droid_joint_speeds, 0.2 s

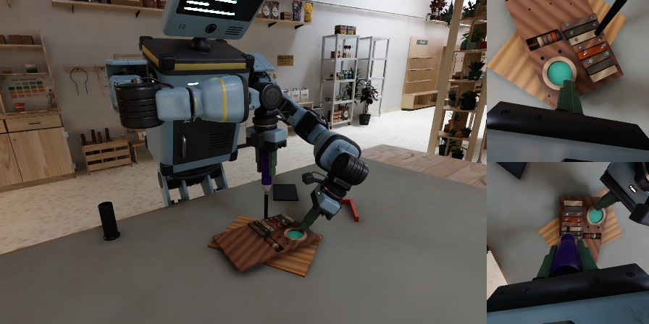R joints 106 13 -89 97 -94 89 -16, 436 11 203, -1 2 -100, 98 18 -1, 34. L joints 78 12 -63 50 86 -89 -101, 533 72 44, -34 -41 -84, -76 64 -1, 0. Torso joints 456. Base. Camera 1022 -445 472, -80 51 -31, 55 83 -3

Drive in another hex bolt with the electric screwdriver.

[0.00, 0.00, 0.00, 0.00, 0.00, 0.00, 0.00, 0.82, 0.00, 0.00, 0.00, 0.00, 0.00, 0.00, 0.00, 1.00, 0.000, 0.000, 0.000, 0.00]
